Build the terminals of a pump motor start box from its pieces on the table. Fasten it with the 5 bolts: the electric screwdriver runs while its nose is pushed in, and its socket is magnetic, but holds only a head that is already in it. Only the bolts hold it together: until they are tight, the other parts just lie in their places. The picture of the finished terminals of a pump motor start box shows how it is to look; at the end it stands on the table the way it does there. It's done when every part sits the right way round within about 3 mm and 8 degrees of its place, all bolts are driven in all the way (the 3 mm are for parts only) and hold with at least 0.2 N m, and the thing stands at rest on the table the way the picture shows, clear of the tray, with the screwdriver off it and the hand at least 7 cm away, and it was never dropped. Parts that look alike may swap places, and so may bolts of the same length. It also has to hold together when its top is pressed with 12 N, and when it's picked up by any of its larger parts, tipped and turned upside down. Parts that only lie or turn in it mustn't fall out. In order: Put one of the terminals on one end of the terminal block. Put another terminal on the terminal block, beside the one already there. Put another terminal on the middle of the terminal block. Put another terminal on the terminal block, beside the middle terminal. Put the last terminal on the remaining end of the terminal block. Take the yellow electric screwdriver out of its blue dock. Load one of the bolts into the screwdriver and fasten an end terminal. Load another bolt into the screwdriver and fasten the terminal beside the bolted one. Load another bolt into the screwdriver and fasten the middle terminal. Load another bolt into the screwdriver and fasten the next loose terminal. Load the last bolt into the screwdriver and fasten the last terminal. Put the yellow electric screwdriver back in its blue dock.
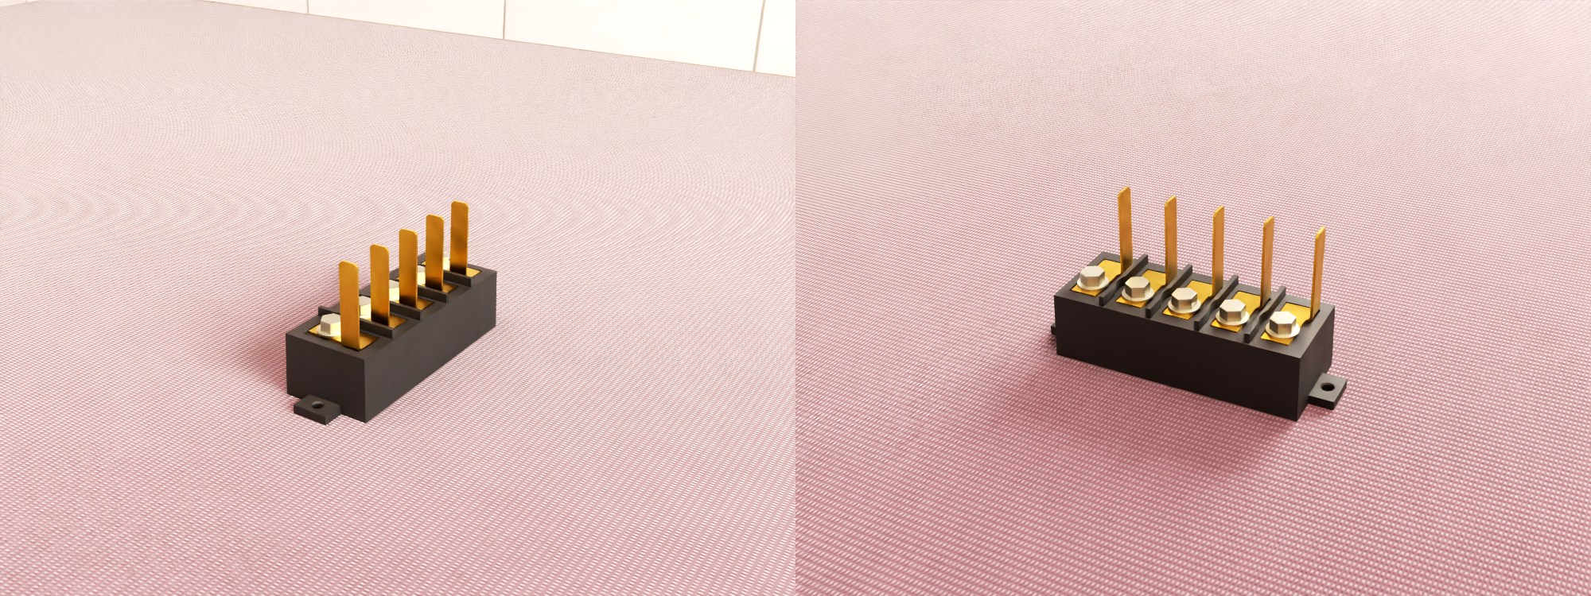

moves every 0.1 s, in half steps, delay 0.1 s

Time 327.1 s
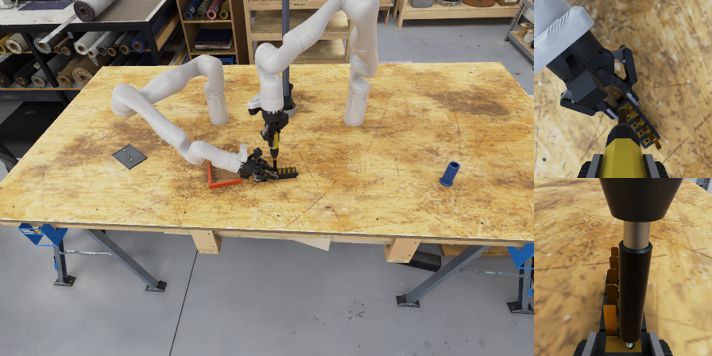C548 R492739477588547509510501400036e362660499 L495695475499600499555502583031e562591506

hold
hold
hold
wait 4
R500508502
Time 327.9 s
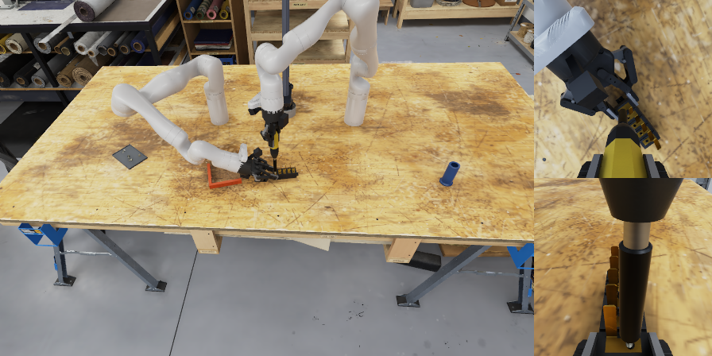C548 R492739477588547509509501400036e362659499 L495695475499600499555502583031e562591506

hold
hold
hold
hold
hold
